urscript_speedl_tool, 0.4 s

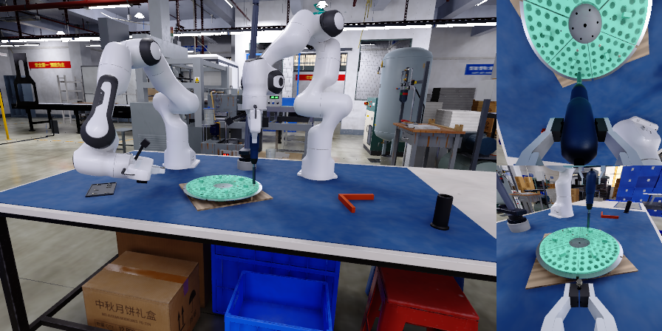R -317 277 1009, 95 17 25, 26 0 -97, 2. L 24 163 1057, 1 100 0, -3 0 100, 36. Camera 380, 0 24 97, 100 -1 0

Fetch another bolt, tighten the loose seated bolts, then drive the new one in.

speedl(in_tool([0.000, 0.000, 0.000, 0.00, 0.00, 0.00]), a=5) # right
rq_move(255) # right
speedl(in_tool([-0.001, 0.001, 0.015, 0.00, 0.00, 0.00]), a=5) # left
rq_move(170) # left
